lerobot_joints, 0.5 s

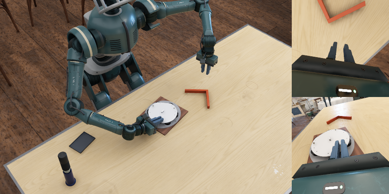R joints 39 36 -55 76 -50 58 -95, 480 -63 45, -1 97 -26, 100 2 5, 6. L joints 92 71 -102 111 -93 80 -38, 409 340 98, 0 0 -100, -98 -20 0, 22. Torso joints 342. Base. Camera 1393 -872 1432, -55 44 -71, 64 77 -2
{"right_j1.pos": 38.7, "right_j2.pos": 36.5, "right_j3.pos": -55.2, "right_j4.pos": 76.4, "right_j5.pos": -49.6, "right_j6.pos": 58.3, "right_j7.pos": -95.3, "right_grip.pos": 6, "left_j1.pos": 92.1, "left_j2.pos": 70.8, "left_j3.pos": -102.0, "left_j4.pos": 110.9, "left_j5.pos": -93.1, "left_j6.pos": 80.3, "left_j7.pos": -38.1, "left_grip.pos": 20, "t1.pos": 342.4, "forward.pos": 0.0, "left.pos": 0.0, "turn_left.pos": 0.0}

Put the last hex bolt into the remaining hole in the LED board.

{"right_j1.pos": 36.8, "right_j2.pos": 35.8, "right_j3.pos": -51.9, "right_j4.pos": 76.6, "right_j5.pos": -52.6, "right_j6.pos": 59.7, "right_j7.pos": -93.9, "right_grip.pos": 0, "left_j1.pos": 92.1, "left_j2.pos": 70.8, "left_j3.pos": -102.0, "left_j4.pos": 110.9, "left_j5.pos": -93.1, "left_j6.pos": 80.3, "left_j7.pos": -38.1, "left_grip.pos": 20, "t1.pos": 342.6, "forward.pos": 0.0, "left.pos": 0.2, "turn_left.pos": 0.0}
